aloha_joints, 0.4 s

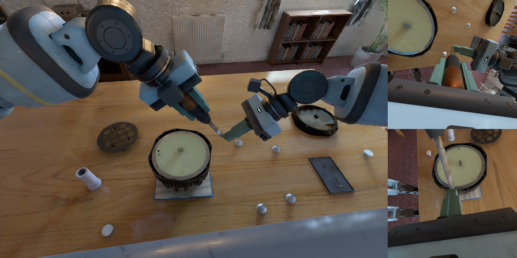R joints 112 60 -101 116 121 -47 -49, 428 -143 257, -1 71 -70, 100 0 -1, 0. L joints 107 23 -72 105 96 -73 83, 430 -51 362, 1 -57 -82, 0 -82 57, 30. Torso joints 464. Base. Camera 154 -9 618, 65 -8 -75, -12 -99 0
[1.874, 0.395, -1.256, 1.841, 1.683, -1.268, 1.455, 0.28, 1.960, 1.050, -1.760, 2.025, 2.113, -0.824, -0.861, 0.00, 0.464, 0.000, 0.000, 0.000]

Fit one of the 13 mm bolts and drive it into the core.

[1.873, 0.395, -1.256, 1.843, 1.679, -1.265, 1.458, 0.00, 1.959, 1.052, -1.759, 2.025, 2.115, -0.825, -0.864, 0.15, 0.464, 0.000, 0.000, 0.000]
